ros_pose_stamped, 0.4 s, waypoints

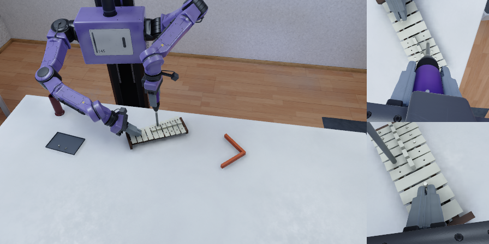R 565 145 48, 0 75 -66, 100 0 0, 2. L 507 230 189, 0 -2 -100, -97 26 -1, 37. Base. Camera 1466 341 1040, -70 1 -72, 2 100 -1
right_pose: {position: {x: 0.5649, y: 0.1449, z: 0.0482}, orientation: {x: -0.644, y: -0.646, z: -0.290, w: 0.289}}
right_gripper: {position: 0.0016}
left_pose: {position: {x: 0.5071, y: 0.2297, z: 0.1885}, orientation: {x: 0.609, y: -0.793, z: 0.009, w: 0.006}}
left_gripper: {position: 0.0371}
base: {forward: 0.0000, left: 0.0000, turn_left: 0.000}

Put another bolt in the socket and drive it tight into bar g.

right_pose: {position: {x: 0.5660, y: 0.1431, z: 0.0516}, orientation: {x: -0.648, y: -0.645, z: -0.284, w: 0.288}}
right_gripper: {position: 0.0000}
left_pose: {position: {x: 0.5313, y: 0.1886, z: 0.2352}, orientation: {x: 0.571, y: -0.821, z: 0.012, w: 0.010}}
left_gripper: {position: 0.0271}
